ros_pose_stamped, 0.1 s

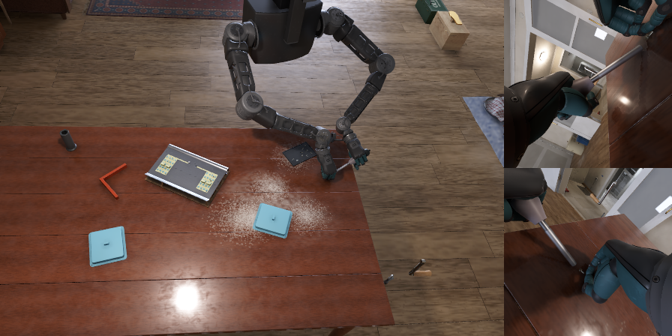R 598 27 -5, 0 0 -100, 100 7 0, 0, tips 17 39 105, 19 50 106, 6 45 66, -10 42 59. L 624 204 24, 60 34 -73, -80 32 -50, 0, tips 36 -63 103, 20 -35 71, 5 -34 71, -9 -30 65. Base. Camera 1374 -792 1419, -53 28 -80, 37 92 8
right_pose: {position: {x: 0.5982, y: 0.0270, z: -0.0051}, orientation: {x: 0.681, y: 0.732, z: 0.001, w: 0.001}}
right_gripper: {position: 0.0000}
right_thumb: {thumb_x: 0.0173, thumb_y: 0.0387, thumb_z: 0.1051}
right_index: {index_x: 0.0194, index_y: 0.0505, index_z: 0.1064}
right_middle: {middle_x: 0.0060, middle_y: 0.0446, middle_z: 0.0663}
right_ring: {ring_x: -0.0102, ring_y: 0.0417, ring_z: 0.0590}
left_pose: {position: {x: 0.6241, y: 0.2044, z: 0.0239}, orientation: {x: -0.579, y: 0.728, z: -0.058, w: 0.363}}
left_gripper: {position: 0.0000}
left_thumb: {thumb_x: 0.0360, thumb_y: -0.0627, thumb_z: 0.1031}
left_index: {index_x: 0.0196, index_y: -0.0349, index_z: 0.0713}
left_middle: {middle_x: 0.0054, middle_y: -0.0335, middle_z: 0.0707}
left_ring: {ring_x: -0.0088, ring_y: -0.0305, ring_z: 0.0652}
base: {forward: 0.0000, left: 0.0000, turn_left: 0.000}

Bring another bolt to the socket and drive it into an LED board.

right_pose: {position: {x: 0.5988, y: 0.0262, z: -0.0041}, orientation: {x: 0.681, y: 0.732, z: 0.001, w: 0.001}}
right_thumb: {thumb_x: 0.0193, thumb_y: 0.0527, thumb_z: 0.0971}
right_index: {index_x: 0.0225, index_y: 0.0375, index_z: 0.0984}
right_middle: {middle_x: 0.0060, middle_y: 0.0435, middle_z: 0.0673}
right_ring: {ring_x: -0.0102, ring_y: 0.0412, ring_z: 0.0595}
left_pose: {position: {x: 0.6199, y: 0.2014, z: 0.0247}, orientation: {x: -0.582, y: 0.730, z: -0.048, w: 0.355}}
left_thumb: {thumb_x: 0.0348, thumb_y: -0.0643, thumb_z: 0.1019}
left_index: {index_x: 0.0214, index_y: -0.0439, index_z: 0.0573}
left_middle: {middle_x: 0.0054, middle_y: -0.0465, middle_z: 0.0578}
left_ring: {ring_x: -0.0100, ring_y: -0.0425, ring_z: 0.0512}
